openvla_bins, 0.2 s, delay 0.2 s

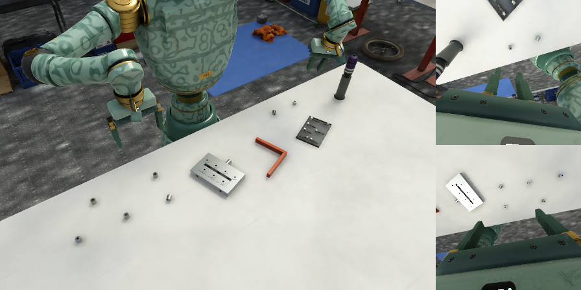R -213 -31 869, 0 67 74, -83 41 -37, 110. L 370 -301 1225, -17 46 87, -99 -5 -16, 32. Base. Camera 911, 0 -67 -74

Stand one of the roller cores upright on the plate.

128 128 128 128 128 128 255 124 137 142 148 113 117 75 128 128 128
